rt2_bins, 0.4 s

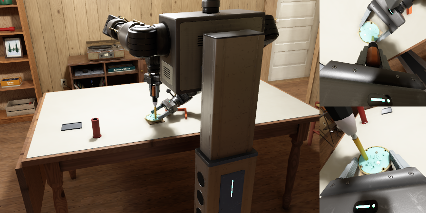R 531 70 796, -9 92 -38, 100 9 0, 91. L 507 83 929, 0 0 -100, -84 -54 0, 29. Base. Camera -955 549 1509, 87 -29 -39, -33 -94 -3

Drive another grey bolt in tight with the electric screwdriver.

0 128 128 128 128 128 128 45 128 128 128 128 128 128 255 128 128 128
